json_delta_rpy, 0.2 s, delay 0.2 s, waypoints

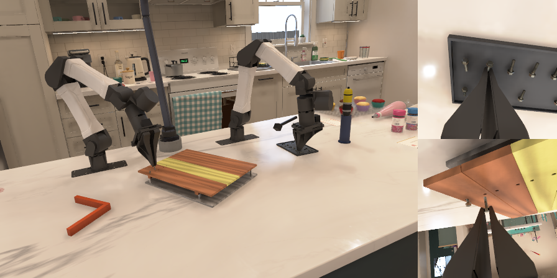R 288 -142 66, 69 15 -71, -20 98 1, 6. L 335 417 16, 2 13 -99, -98 18 0, 2. Camera 1169 -317 412, -88 38 -30, 41 91 -7

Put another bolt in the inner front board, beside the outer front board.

{"right": {"position": {"x": 0.5, "y": -0.3, "z": -2.1}, "rotation": {"roll": 0.0, "pitch": 0.2, "yaw": 0.0}, "grip": 0.06}, "left": {"position": {"x": 0.1, "y": 0.1, "z": 0.0}, "rotation": {"roll": 0.0, "pitch": 0.4, "yaw": 0.6}, "grip": 0.02}}
